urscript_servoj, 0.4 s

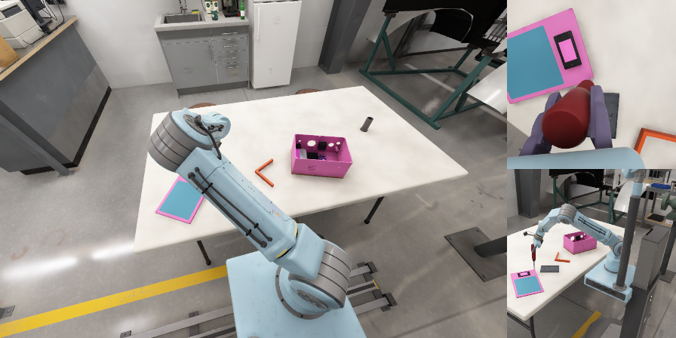R joints -47 55 -50 97 70 57 67, 643 218 963, 32 32 -89, 79 -61 6, 34. Torso joints 585. Base. Camera 14 166 1567, 61 -16 -78, -25 -97 0
servoj([-0.8244, 0.9628, -0.8654, 1.6879, 1.2203, 0.9882, 1.1768])
rq_move(134)
set_torso([0.585])
set_base([0.000, 0.000, 0.0000])

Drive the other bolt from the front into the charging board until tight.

servoj([-0.8323, 0.9289, -0.8833, 1.6878, 1.1682, 1.0051, 1.2069])
rq_move(254)
